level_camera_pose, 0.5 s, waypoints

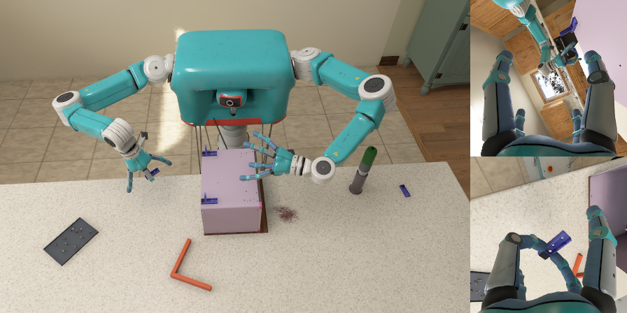R -290 956 734, 25 97 2, 54 -12 -83, 12, tips 0 -13 111, 75 0 122, 0 12 111, -81 0 120. L 37 812 700, -95 3 31, 13 95 28, 126, tips 0 73 123, 73 0 123, 0 -73 123, -73 0 123. Base. Camera 1088, -1 76 65, 100 1 0
R428739434525597502554488417012t500500500i500500500m500500500r500500500 L509703425405503531513595528126t500500500i500500500m500500500r500500500 B500500500

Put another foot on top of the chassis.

R446726434536593502585468458000t500506497m500490494r497500498 L511703423408474528497579561126t500501500
